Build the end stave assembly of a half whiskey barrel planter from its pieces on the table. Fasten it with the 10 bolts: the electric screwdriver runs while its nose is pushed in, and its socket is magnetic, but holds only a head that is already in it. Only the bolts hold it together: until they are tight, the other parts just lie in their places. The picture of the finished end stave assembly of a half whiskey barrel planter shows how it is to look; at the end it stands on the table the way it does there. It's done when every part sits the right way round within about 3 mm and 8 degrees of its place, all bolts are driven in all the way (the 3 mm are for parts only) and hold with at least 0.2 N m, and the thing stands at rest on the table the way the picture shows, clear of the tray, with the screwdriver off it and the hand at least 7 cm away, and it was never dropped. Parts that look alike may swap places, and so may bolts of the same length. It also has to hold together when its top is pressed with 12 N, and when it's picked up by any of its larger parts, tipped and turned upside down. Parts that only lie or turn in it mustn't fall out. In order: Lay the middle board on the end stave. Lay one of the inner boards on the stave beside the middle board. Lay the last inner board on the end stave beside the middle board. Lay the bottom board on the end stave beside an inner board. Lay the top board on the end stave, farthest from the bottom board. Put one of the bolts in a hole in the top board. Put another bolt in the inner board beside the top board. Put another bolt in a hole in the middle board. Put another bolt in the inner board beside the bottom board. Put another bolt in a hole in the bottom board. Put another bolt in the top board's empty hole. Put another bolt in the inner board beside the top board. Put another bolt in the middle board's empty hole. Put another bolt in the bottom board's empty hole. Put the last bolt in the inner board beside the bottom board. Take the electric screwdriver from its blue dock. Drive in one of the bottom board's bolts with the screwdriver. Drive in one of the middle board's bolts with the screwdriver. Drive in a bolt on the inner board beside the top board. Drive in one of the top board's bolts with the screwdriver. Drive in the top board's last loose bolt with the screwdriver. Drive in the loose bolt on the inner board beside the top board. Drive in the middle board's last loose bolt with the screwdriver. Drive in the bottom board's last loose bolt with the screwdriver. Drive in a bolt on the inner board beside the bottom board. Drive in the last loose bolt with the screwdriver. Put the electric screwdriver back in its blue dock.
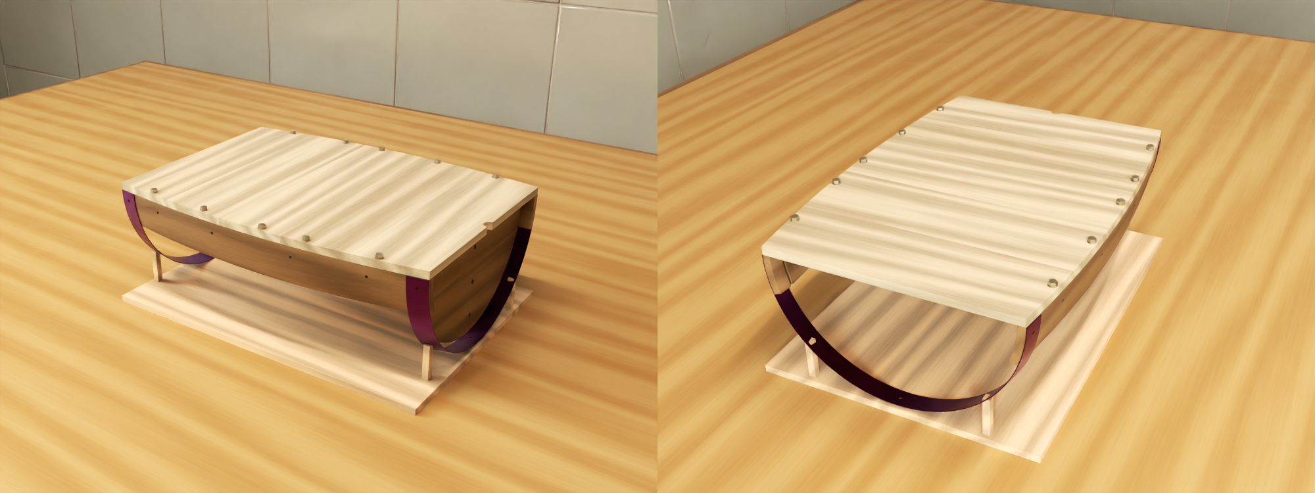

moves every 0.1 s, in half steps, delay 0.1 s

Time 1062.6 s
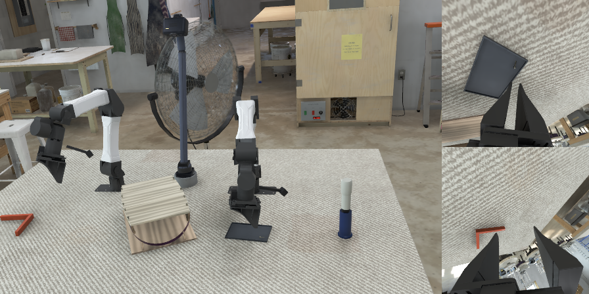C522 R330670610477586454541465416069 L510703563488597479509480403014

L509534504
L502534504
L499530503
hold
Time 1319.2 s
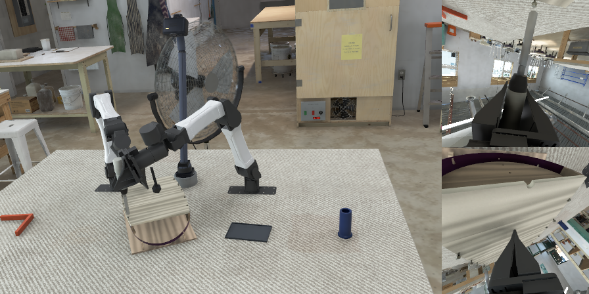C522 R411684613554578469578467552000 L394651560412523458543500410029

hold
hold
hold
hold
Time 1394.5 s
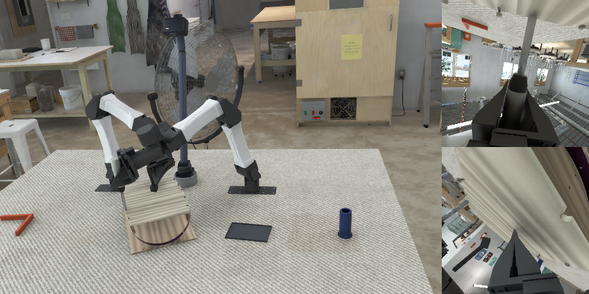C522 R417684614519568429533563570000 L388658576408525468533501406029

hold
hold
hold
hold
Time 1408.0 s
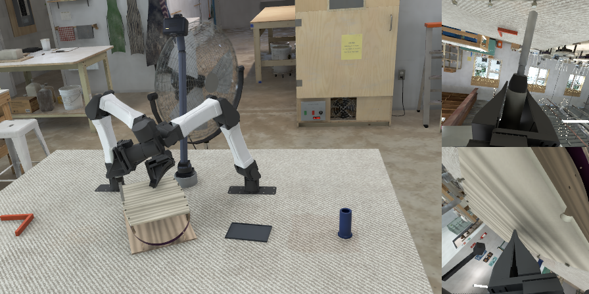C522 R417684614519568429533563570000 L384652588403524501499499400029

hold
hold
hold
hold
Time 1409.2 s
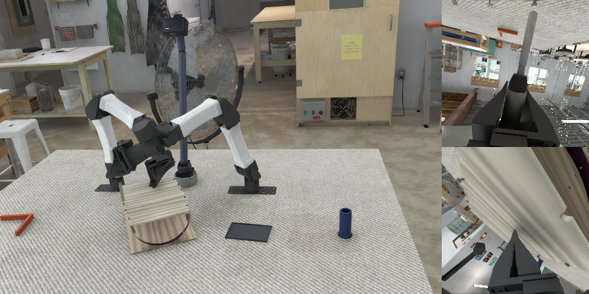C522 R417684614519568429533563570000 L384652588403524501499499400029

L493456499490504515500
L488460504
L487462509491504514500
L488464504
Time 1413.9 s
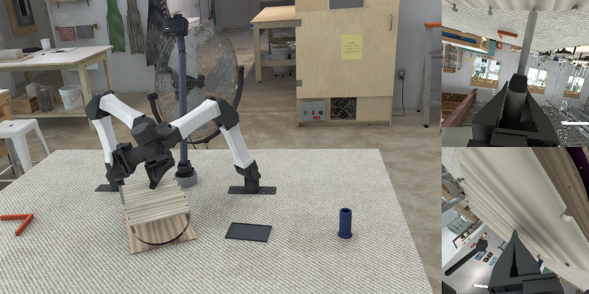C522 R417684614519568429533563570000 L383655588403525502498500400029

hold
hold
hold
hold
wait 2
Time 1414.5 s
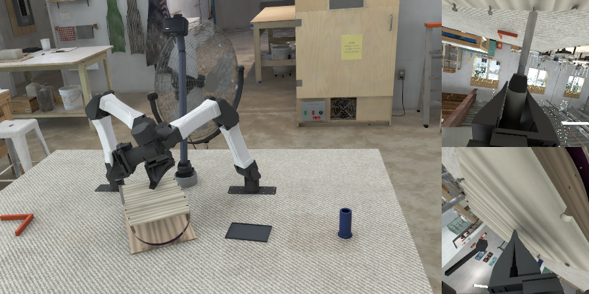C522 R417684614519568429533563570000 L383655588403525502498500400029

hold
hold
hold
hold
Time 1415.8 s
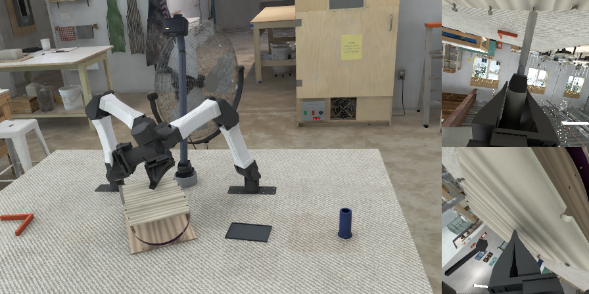C522 R417684614519568429533563570000 L383655588403525502498500400029

hold
hold
hold
hold
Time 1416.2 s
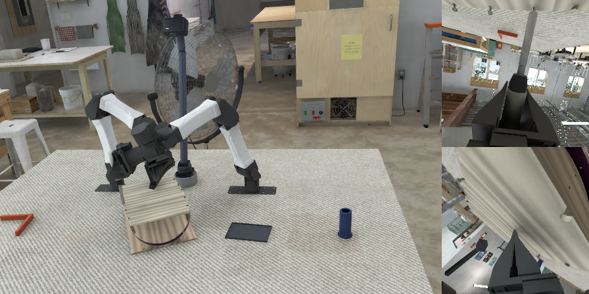C522 R417684614519568429533563570000 L383655588403525502498500400029

hold
hold
hold
hold
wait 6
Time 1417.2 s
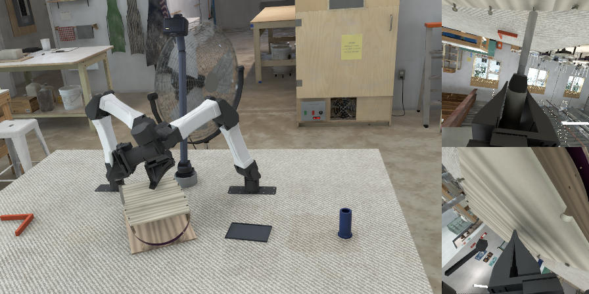C522 R417684614519568429533563570000 L383655588403525502498500400029

hold
hold
hold
hold
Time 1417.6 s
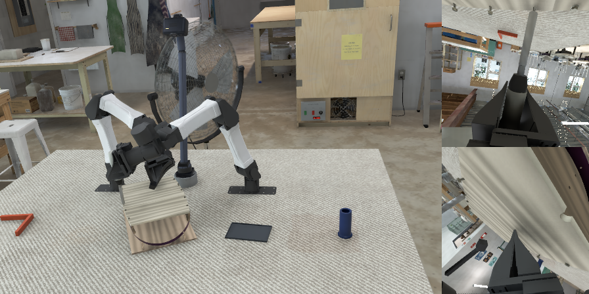C522 R417684614519568429533563570000 L383655588403525502498500400029

hold
hold
hold
hold
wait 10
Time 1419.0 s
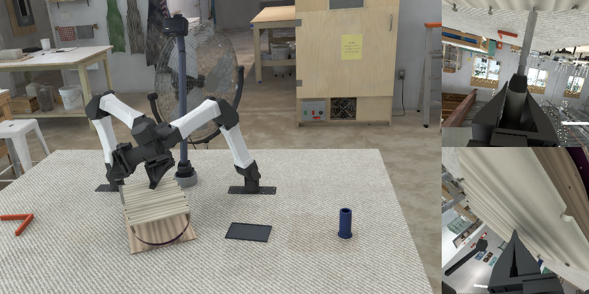C522 R417684614519568429533563570000 L383655588403525502498500400029

hold
hold
hold
hold
hold
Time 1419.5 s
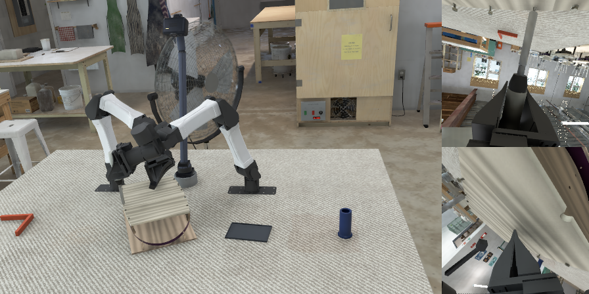C522 R417684614519568429533563570000 L383655588403525502498500400029

hold
L491480500
hold
hold
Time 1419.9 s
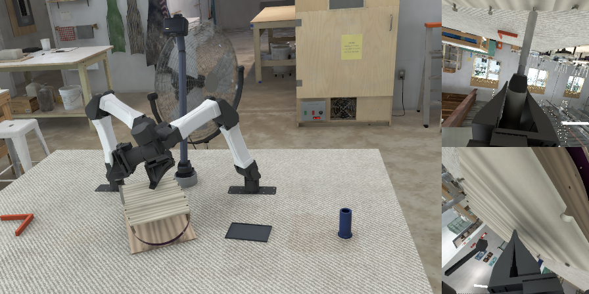C522 R417684614519568429533563570000 L383655588403525502498500400029

hold
hold
hold
hold
hold
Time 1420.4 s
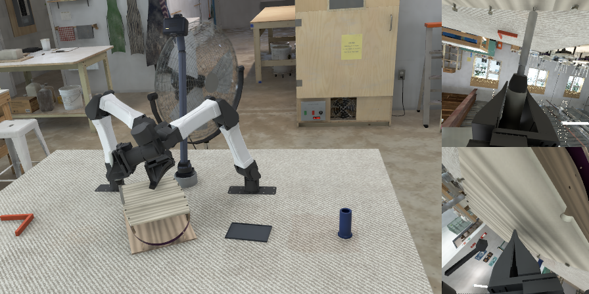C522 R417684614519568429533563570000 L383655588403525502498500400029

hold
hold
hold
hold
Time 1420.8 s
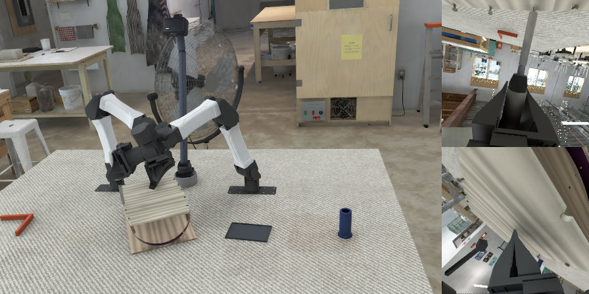C522 R417684614519568429533563570000 L383655588403525502498500400029

hold
hold
hold
hold
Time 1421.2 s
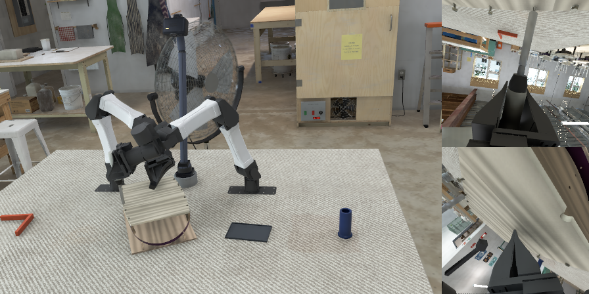C522 R417684614519568429533563570000 L383655588403525502498500400029

hold
hold
hold
L497488499498502505500
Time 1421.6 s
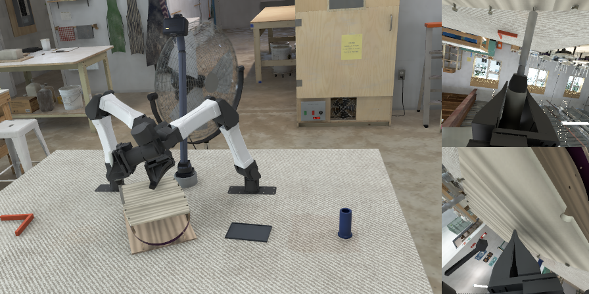C522 R417684614519568429533563570000 L383655588403525502498500400029

L508500498499500503500
L513528502504500495500
L516560509511500487500
L520592512519500476500
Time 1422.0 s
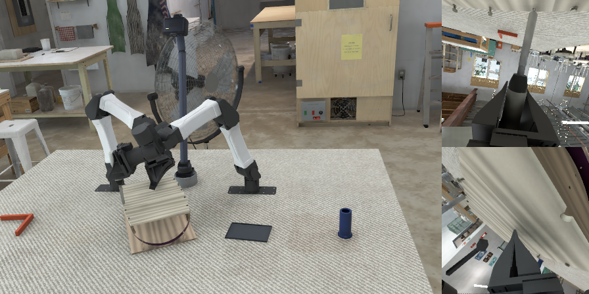C522 R417684614519568429533563570000 L384656588403525501499500400029

L526620515524498469500
L535644518531498461500
L543668520534496454500
L543676525537496450500
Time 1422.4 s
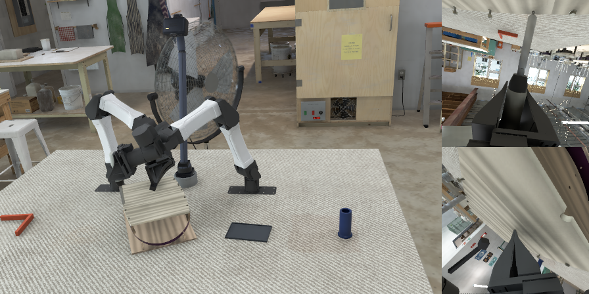C522 R417684614519568429533563570000 L384657588403525502498501400029

L544676522
L544676522
hold
L543676520
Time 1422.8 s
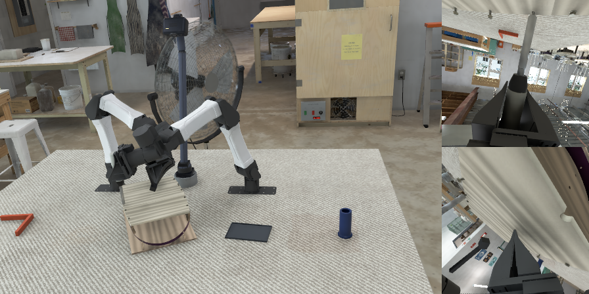C522 R417684614519568429533563570000 L384657589403524503498501400029

hold
hold
hold
hold
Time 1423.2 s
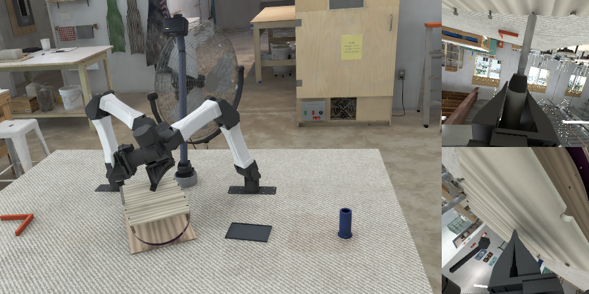C522 R417684614519568429533563570000 L384657588403524503498501400029

hold
hold
hold
hold
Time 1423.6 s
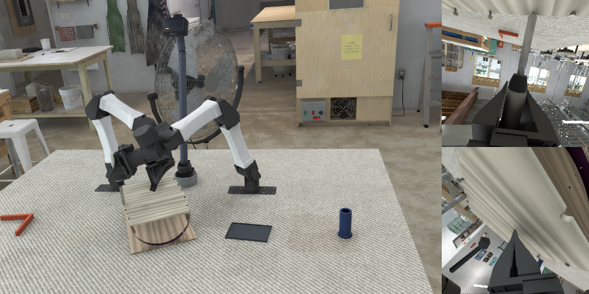C522 R417684614519568429533563570000 L384657588403524503498501400029

hold
hold
hold
hold
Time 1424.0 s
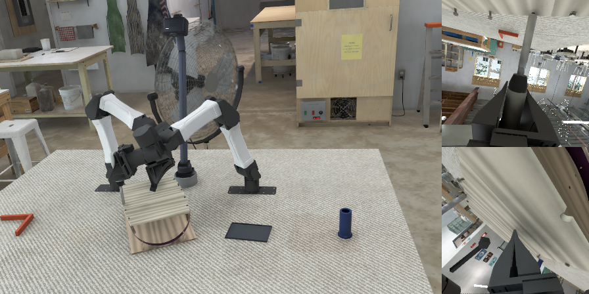C522 R417684614519568429533563570000 L384657588403524503498501400029

hold
hold
hold
hold
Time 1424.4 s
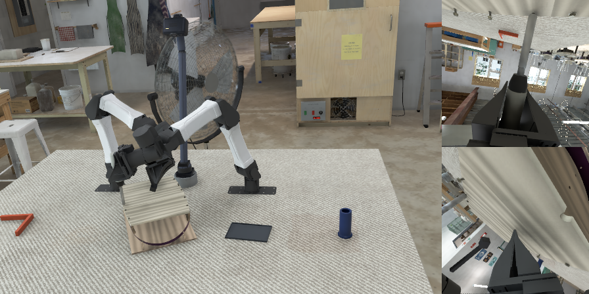C522 R417684614519568429533563570000 L384657588403524503498501400029

hold
hold
hold
L544672522536494449500
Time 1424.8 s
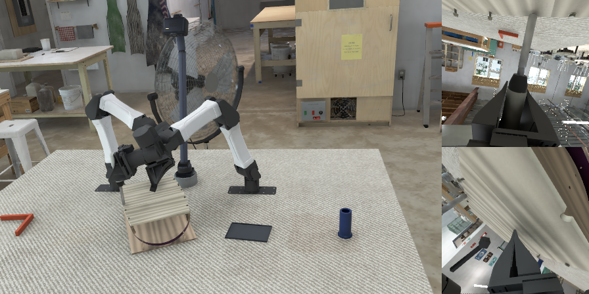C522 R417684614519568429533563570000 L384657588403524503498501400029

hold
L543670520
hold
hold
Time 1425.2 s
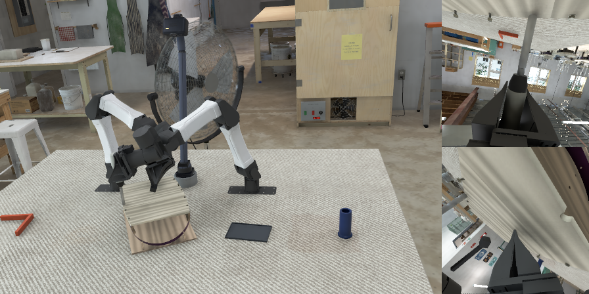C522 R417684614519568429533563570000 L384658588403525503498501400029

hold
hold
hold
hold
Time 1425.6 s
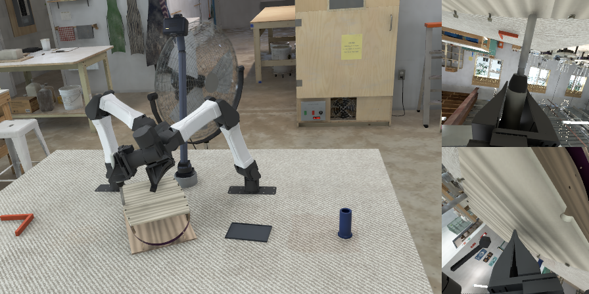C522 R417684614519568429533563570000 L384658588403525503498501400029

hold
hold
hold
hold
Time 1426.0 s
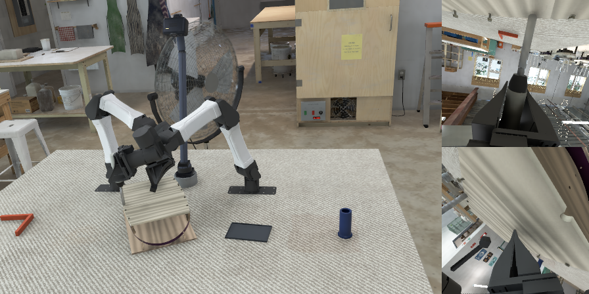C522 R417684614519568429533563570000 L384658588403525502498501400029

hold
hold
hold
hold
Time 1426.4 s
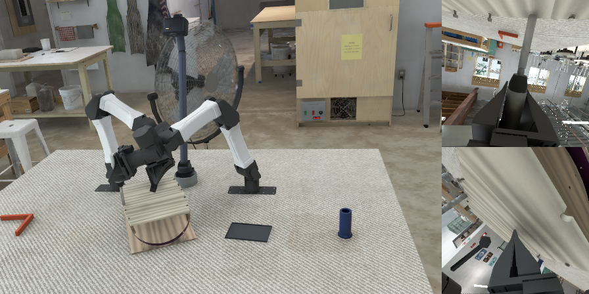C522 R417684614519568429533563570000 L384658588403525502498501400029

hold
hold
hold
hold
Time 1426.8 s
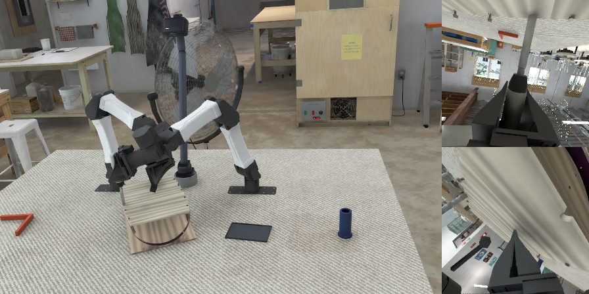C522 R417684614519568429533563570000 L384658588403525502498501400029

hold
hold
hold
hold
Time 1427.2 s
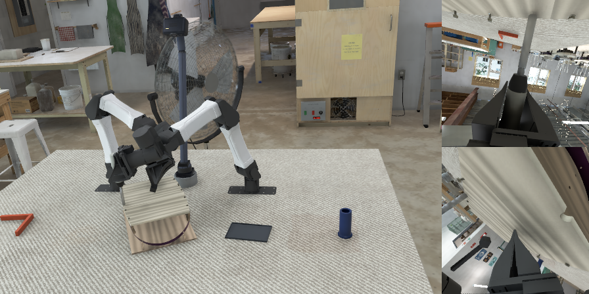C522 R417684614519568429533563570000 L384658588403525502498501400029

hold
hold
hold
hold
hold
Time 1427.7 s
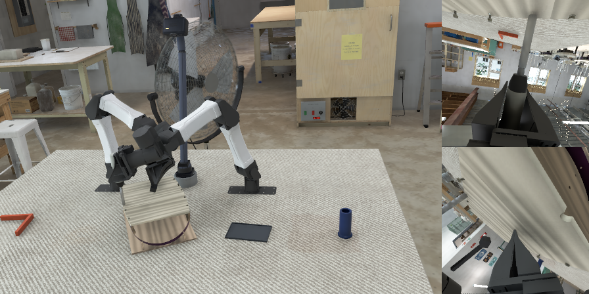C522 R417684614519568429533563570000 L384658588403525502498501400029

hold
hold
hold
hold
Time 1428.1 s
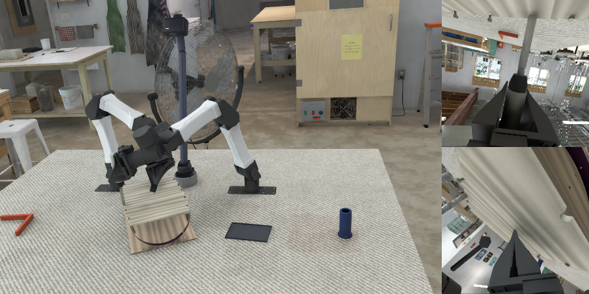C522 R417684614519568429533563570000 L384658588403525503498501400029

hold
hold
hold
hold
hold
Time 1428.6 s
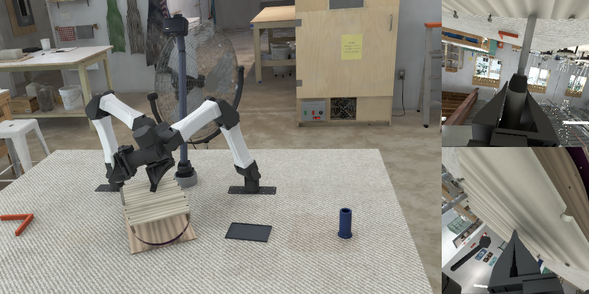C522 R417684614519568429533563570000 L384658588403525503498501400029

hold
hold
hold
hold
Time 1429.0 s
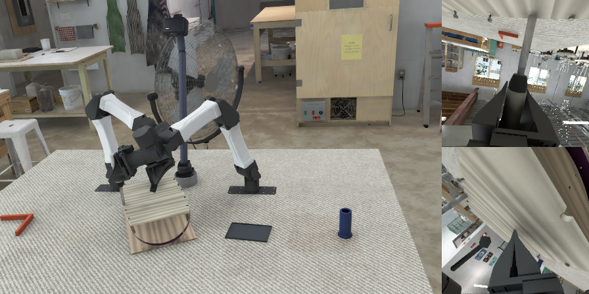C522 R417684614519568429533563570000 L384658588403525503497501400029

hold
hold
hold
hold
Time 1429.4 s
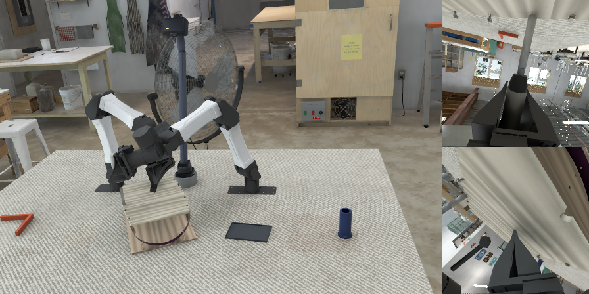C522 R417684614519568429533563570000 L384658588403525503497501400029

hold
hold
hold
hold
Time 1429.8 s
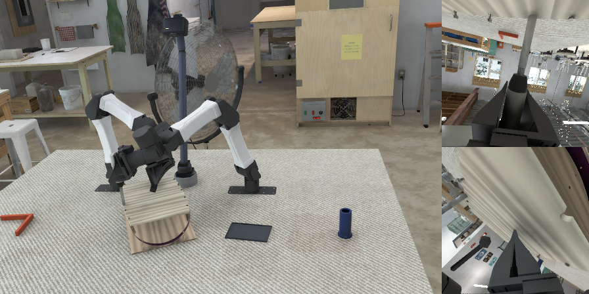C522 R417684614519568429533563570000 L384658588403525503497501400029

hold
hold
hold
hold
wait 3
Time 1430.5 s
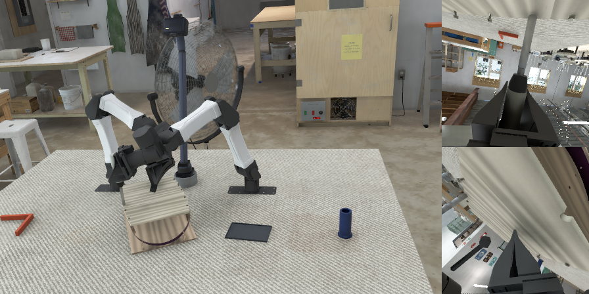C522 R417684614519568429533563570000 L384658588403525503497500400029

hold
hold
hold
hold
hold
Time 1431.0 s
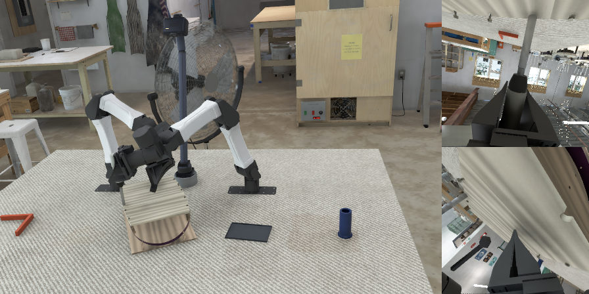C522 R417684614519568429533563570000 L384658588403525503497500400029

hold
hold
hold
hold
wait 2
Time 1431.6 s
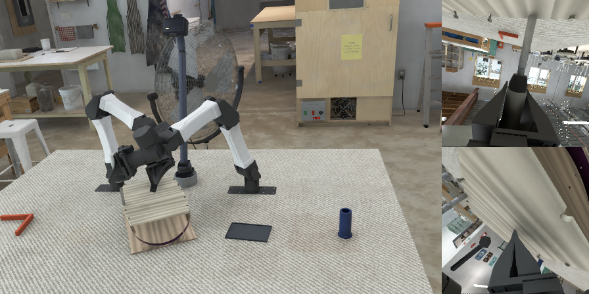C522 R417684614519568429533563570000 L384658588403525503497500400029

hold
hold
hold
hold
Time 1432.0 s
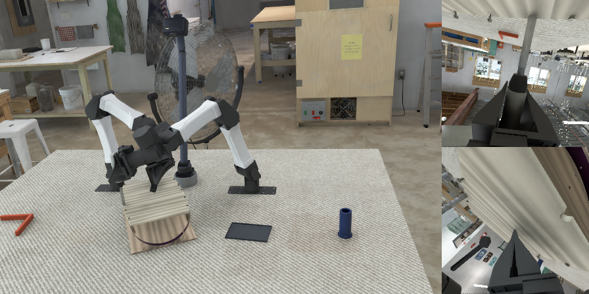C522 R417684614519568429533563570000 L384658588403525503497500400029

hold
hold
hold
hold
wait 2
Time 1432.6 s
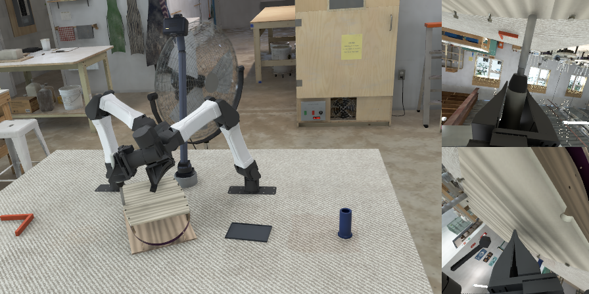C522 R417684614519568429533563570000 L384658588403525503497500400029

hold
hold
hold
hold
hold
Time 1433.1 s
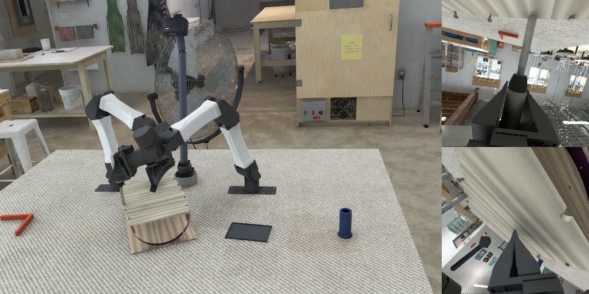C522 R417684614519568429533563570000 L384658588403525503497500400029

hold
hold
hold
hold
